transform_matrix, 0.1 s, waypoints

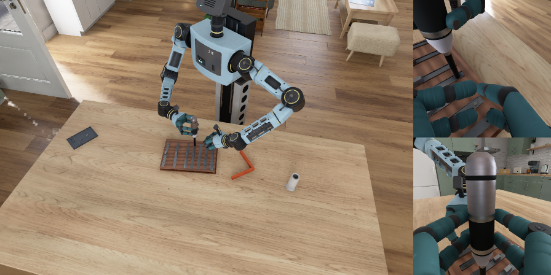R 393 185 160, -8 100 -1, 100 8 0, 26, tips 19 -21 130, 19 20 131, -19 21 131, -19 -21 131. L 338 237 79, 7 -82 -57, -100 -8 0, 0, tips 1 -1 132, 19 -13 105, -19 -13 106, -19 13 106. Base. Camera 955 875 1166, -44 -46 -77, -72 69 -1
right matrix: 0.002 0.996 -0.084 0.393 0.005 0.084 0.996 0.185 1.000 -0.003 -0.005 0.160; gripper: 0.026; thumb: 0.019 -0.021 0.130; index: 0.019 0.020 0.131; middle: -0.019 0.021 0.131; ring: -0.019 -0.021 0.131
left matrix: 0.042 -0.997 0.067 0.338 -0.571 -0.079 -0.817 0.237 0.820 -0.003 -0.573 0.079; gripper: 0.000; thumb: 0.001 -0.001 0.132; index: 0.019 -0.013 0.105; middle: -0.019 -0.013 0.106; ring: -0.019 0.013 0.106
base: 0.000 0.000 0.000

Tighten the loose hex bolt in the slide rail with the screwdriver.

right matrix: -0.003 0.997 -0.075 0.393 0.006 0.075 0.997 0.185 1.000 0.003 -0.006 0.156; gripper: 0.011; thumb: 0.018 0.000 0.121; index: 0.019 -0.011 0.115; middle: -0.019 -0.012 0.115; ring: -0.020 0.011 0.115
left matrix: 0.046 -0.997 0.060 0.338 -0.570 -0.076 -0.818 0.237 0.820 0.004 -0.572 0.079; thumb: 0.001 -0.001 0.131
